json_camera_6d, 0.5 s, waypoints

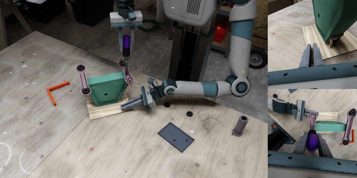R -34 -184 1100, -2 72 69, -99 10 -12, 33. L -53 96 1267, -89 40 24, -11 -69 71, 8. Base. Camera 976, 0 -72 -70
{"right": {"position": [-0.034, -0.184, 1.100], "rotation": [0.157, 0.684, -0.712, -0.987, 0.097, -0.125], "gripper": 0.033}, "left": {"position": [-0.053, 0.096, 1.267], "rotation": [-0.451, -0.605, -0.656, -0.114, -0.690, 0.714], "gripper": 0.008}, "base": [0.000, 0.000, 0.000]}

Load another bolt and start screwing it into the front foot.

{"right": {"position": [-0.038, -0.182, 1.099], "rotation": [0.157, 0.691, -0.705, -0.988, 0.102, -0.119], "gripper": 0.023}, "left": {"position": [-0.048, 0.118, 1.290], "rotation": [-0.524, -0.565, -0.637, -0.118, -0.692, 0.712], "gripper": 0.009}, "base": [0.000, 0.000, 0.000]}
